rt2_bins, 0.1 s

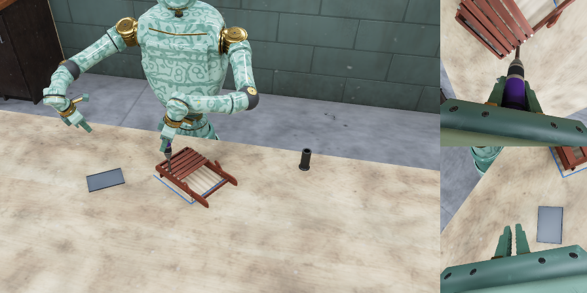R 482 -293 191, -32 27 -91, 65 76 0, 9. L 545 60 214, 3 -35 -94, 100 8 0, 31. Base. Camera 1659 533 1214, -74 -17 -65, -22 98 0

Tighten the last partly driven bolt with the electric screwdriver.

0 128 128 128 128 128 128 232 128 128 127 128 128 128 254 128 128 128
